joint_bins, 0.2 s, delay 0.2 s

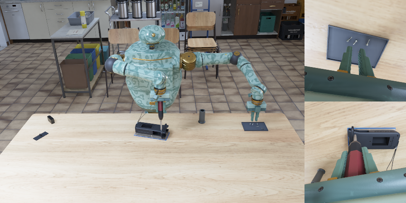R joints 121 0 -105 83 -95 94 -129, 470 62 207, -3 0 -100, -2 -100 0, 30. L joints 68 98 -82 83 -104 77 142, 327 656 51, 0 0 -100, 0 100 0, 15. Torso joints 247. Base. Camera 1936 128 1078, -87 -7 -48, -6 100 -4

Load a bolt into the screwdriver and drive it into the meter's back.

128 128 128 128 128 128 128 0 128 128 128 128 128 128 128 35 128 128 128 128
